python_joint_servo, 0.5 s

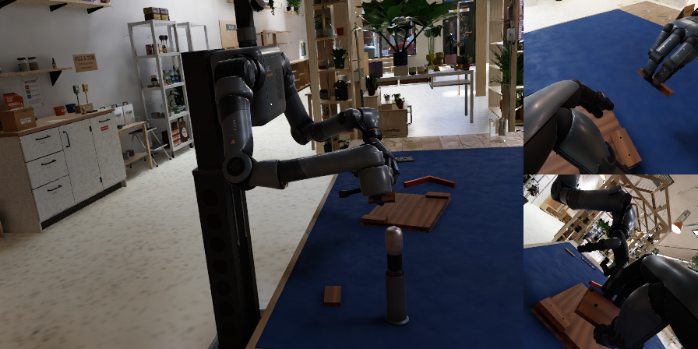R joints 3 32 2 95 104 -87 -86, 467 -202 137, 10 58 -81, -1 81 59, 32, tips 17 22 124, 26 71 125, 6 70 125, -14 43 56. L joints 10 22 -41 117 34 -69 42, 435 -49 145, -35 -45 -82, -90 39 18, 93, tips 17 8 123, 29 -101 125, 6 -102 125, -13 -41 66. Torso joints 728. Base. Camera 549 -1536 576, -30 92 -25, 95 28 -11
right.servo_j([0.054, 0.550, 0.042, 1.658, 1.816, -1.518, -1.494])
right.gripper.move(0.032)
right.move_thumb(0.017, 0.022, 0.124)
right.move_index(0.026, 0.071, 0.125)
right.move_middle(0.006, 0.070, 0.125)
right.move_ring(-0.014, 0.043, 0.056)
left.servo_j([0.175, 0.378, -0.712, 2.038, 0.598, -1.199, 0.734])
left.gripper.move(0.093)
left.move_thumb(0.017, 0.008, 0.123)
left.move_index(0.029, -0.101, 0.125)
left.move_middle(0.006, -0.102, 0.125)
left.move_ring(-0.013, -0.041, 0.066)
torso.move(0.728)
base.move(0.000, 0.000, 0.000)

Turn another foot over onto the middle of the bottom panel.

right.servo_j([-0.007, 0.389, 0.117, 1.659, 2.044, -1.558, -1.575])
right.gripper.move(0.017)
right.move_thumb(0.018, 0.033, 0.122)
right.move_index(0.026, 0.066, 0.124)
right.move_middle(0.006, 0.065, 0.124)
right.move_ring(-0.013, 0.043, 0.056)
left.servo_j([0.036, 0.427, -0.476, 2.108, 1.028, -1.062, 0.574])
left.move_index(0.028, -0.101, 0.125)
left.move_ring(-0.013, -0.041, 0.067)
